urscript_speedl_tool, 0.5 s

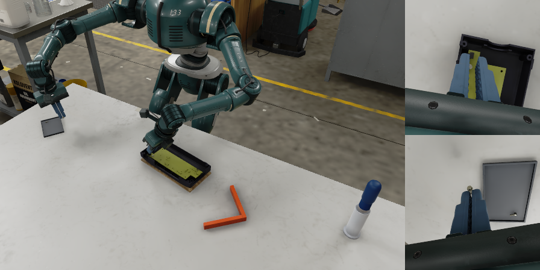R -561 787 1070, 12 99 5, -82 12 -57, 2. L -178 788 869, -42 87 26, 64 7 76, 10. Base. Camera 854, 0 64 77, 100 0 0

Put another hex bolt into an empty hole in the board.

speedl(in_tool([0.157, -0.157, -0.004, 0.16, 0.94, -0.54]), a=5) # right
rq_move(254) # right
speedl(in_tool([0.118, 0.001, -0.015, 0.02, 0.10, -0.09]), a=5) # left
rq_move(232) # left
set_base([0.000, 0.000, 0.000])
